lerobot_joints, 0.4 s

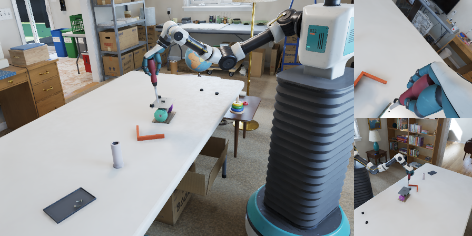R joints 48 36 75 18 -89 23, 577 -536 282, 3 7 -100, 81 -58 -2, 21, tips 15 30 124, 24 62 125, 7 68 125, -10 43 56, -22 42 51. Torso joints 357. Base. Camera 1286 648 682, -52 -74 -43, -80 59 -4
{"j1.pos": 48.3, "j2.pos": 35.8, "j3.pos": 74.9, "j4.pos": 18.0, "j5.pos": -89.2, "j6.pos": 23.0, "grip.pos": 22, "thumb_x.pos": 14.8, "thumb_y.pos": 29.5, "thumb_z.pos": 124.1, "index_x.pos": 23.5, "index_y.pos": 62.3, "index_z.pos": 124.9, "middle_x.pos": 6.7, "middle_y.pos": 68.4, "middle_z.pos": 125.1, "ring_x.pos": -10.2, "ring_y.pos": 42.6, "ring_z.pos": 55.8, "little_x.pos": -21.8, "little_y.pos": 41.7, "little_z.pos": 50.8, "t1.pos": 356.6, "forward.pos": 0.0, "left.pos": 0.0, "turn_left.pos": 0.0}

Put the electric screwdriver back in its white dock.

{"j1.pos": 56.1, "j2.pos": 26.6, "j3.pos": 71.0, "j4.pos": 18.4, "j5.pos": -89.6, "j6.pos": 9.5, "grip.pos": 6, "thumb_x.pos": 16.6, "thumb_y.pos": 48.6, "thumb_z.pos": 118.1, "index_x.pos": 22.2, "index_y.pos": 56.7, "index_z.pos": 123.0, "middle_x.pos": 5.9, "middle_y.pos": 52.5, "middle_z.pos": 119.0, "ring_x.pos": -10.2, "ring_y.pos": 42.8, "ring_z.pos": 55.6, "little_x.pos": -21.4, "little_y.pos": 41.8, "little_z.pos": 50.9, "t1.pos": 356.7, "forward.pos": 0.0, "left.pos": -0.1, "turn_left.pos": 0.0}
